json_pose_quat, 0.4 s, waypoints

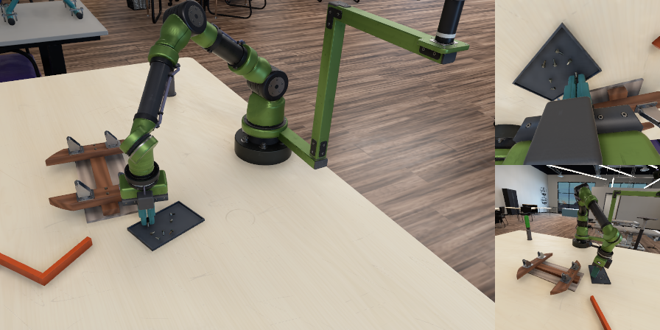R 408 181 24, -5 -20 -98, 97 -23 0, 6. Camera 602 977 674, -42 -74 -54, -88 47 3
{"arm": {"position": [0.408, 0.181, 0.024], "rotation": [0.063, 0.780, 0.617, -0.082], "gripper": 0.006}}

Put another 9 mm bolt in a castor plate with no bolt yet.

{"arm": {"position": [0.434, 0.166, 0.054], "rotation": [0.190, 0.723, 0.653, -0.123], "gripper": 0.000}}
